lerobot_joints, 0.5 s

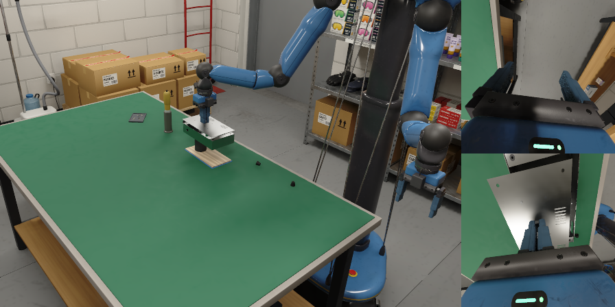R joints 35 22 79 0 -101 -121, 481 -495 195, 0 0 -100, -100 6 0, 8. L joints 34 15 99 0 -114 -34, 440 461 252, 0 0 -100, 0 100 0, 94. Torso joints 815. Base. Camera 1546 851 965, -59 -65 -48, -75 66 3
{"right_j1.pos": 34.7, "right_j2.pos": 21.6, "right_j3.pos": 79.2, "right_j4.pos": -0.1, "right_j5.pos": -100.9, "right_j6.pos": -121.4, "right_grip.pos": 8, "left_j1.pos": 34.4, "left_j2.pos": 15.3, "left_j3.pos": 98.9, "left_j4.pos": 0.0, "left_j5.pos": -114.2, "left_j6.pos": -34.4, "left_grip.pos": 100, "t1.pos": 815.0, "forward.pos": 0.0, "left.pos": 0.0, "turn_left.pos": 0.0}

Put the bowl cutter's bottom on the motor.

{"right_j1.pos": 34.9, "right_j2.pos": 21.5, "right_j3.pos": 80.0, "right_j4.pos": -0.2, "right_j5.pos": -101.4, "right_j6.pos": -121.6, "right_grip.pos": 0, "left_j1.pos": 34.6, "left_j2.pos": 15.2, "left_j3.pos": 98.9, "left_j4.pos": 0.1, "left_j5.pos": -114.1, "left_j6.pos": -34.6, "left_grip.pos": 100, "t1.pos": 815.3, "forward.pos": 0.1, "left.pos": 0.1, "turn_left.pos": 0.0}
